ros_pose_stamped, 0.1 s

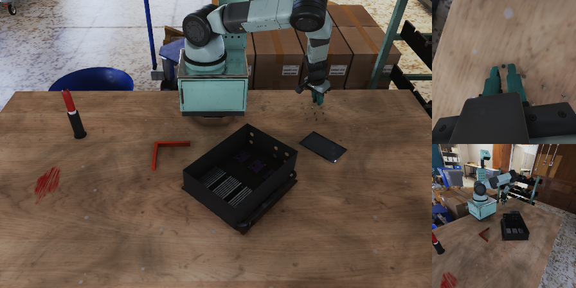R -49 447 26, -20 26 -94, 80 60 0, 14. Camera 1176 1 897, -74 1 -67, 1 100 0
pose: {position: {x: -0.0485, y: 0.4471, z: 0.0262}, orientation: {x: -0.440, y: -0.882, z: -0.075, w: 0.150}}
gripper: {position: 0.0137}

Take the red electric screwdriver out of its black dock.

pose: {position: {x: -0.0470, y: 0.4456, z: 0.0370}, orientation: {x: -0.425, y: -0.892, z: -0.065, w: 0.138}}
gripper: {position: 0.0177}
